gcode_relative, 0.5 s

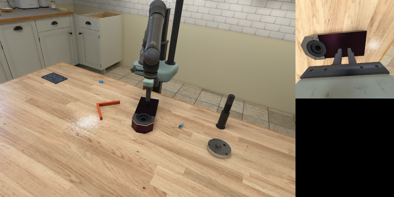R 573 271 99, 0 1 -100, -95 -31 0, 18. Base. Camera 1335 615 617, -77 -35 -53, -46 88 8

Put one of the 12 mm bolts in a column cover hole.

G91 G1 X0.9 Y0.1 Z7.9 A0.0 B0.0 C0.0 S14.0
M100 (base) 0.0 -0.6 0.0
